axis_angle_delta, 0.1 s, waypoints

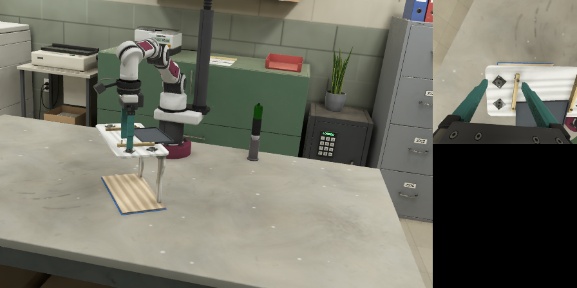R 544 15 224, 0 0 -100, -85 -52 0, 76. Camera 1778 473 669, -94 -15 -32, -19 98 9

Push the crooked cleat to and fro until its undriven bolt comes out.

position: 0.0 0.0 -0.1; rotation: 0.00 0.00 -1.00 14.8; gripper: 7.7
